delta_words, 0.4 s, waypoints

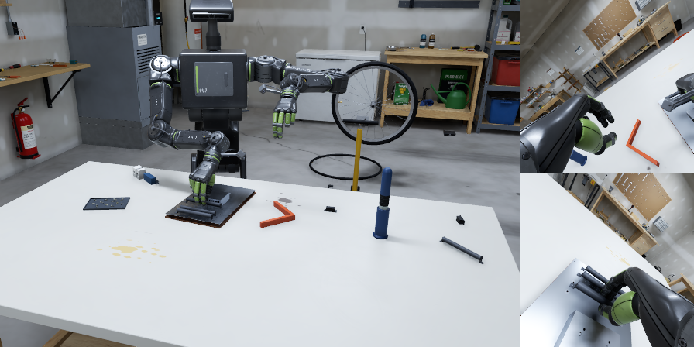R -196 669 1465, -10 98 -15, -39 -18 -90, 9, tips 15 36 124, 24 60 125, 6 60 125, -10 43 56, -22 42 51. L 67 449 1540, -8 94 -33, 19 34 92, 16, tips 15 -32 124, 24 -62 126, 7 -62 125, -10 -40 66, -21 -39 59. Base. Camera 1476, 0 36 93, 100 0 0

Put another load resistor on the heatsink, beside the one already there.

R right 1 down 11 away 1 tipaway 0 close 9t502516495i498490496m500493497r500500500l500500500 L right 0 close 1t500500500i500500500m500500500r500500500l500500499 B500500500
